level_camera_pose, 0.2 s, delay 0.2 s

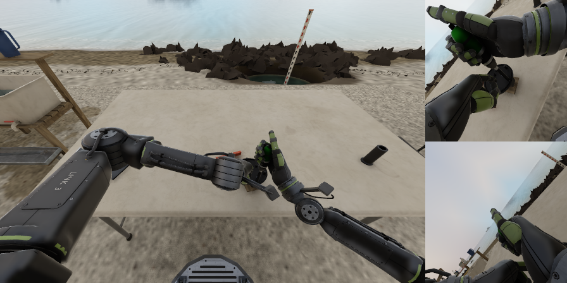R 116 349 313, -93 -19 32, 35 -17 92, 0, tips 65 95 80, 22 45 81, 5 36 71, -11 33 68, -29 47 75. L 98 483 270, 0 100 0, -50 0 -87, 0, tips 33 -78 94, 29 -110 121, 6 -41 64, -10 -38 59, -22 -38 54. Base. Head 0 45. Camera 580, 0 71 71, 100 0 0
R529587328407481532535483592000t500500500i500500500m500500500r500500500l500500500 L524621317500600500450500413000t500500500i500500500m500500500r500500500l500500500 B500500500 E500500

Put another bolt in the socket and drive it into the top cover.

R529588328407482532535483592000t499500500i500500499m500500498r500501499l500500499 Lt500501500i499501500r500500501
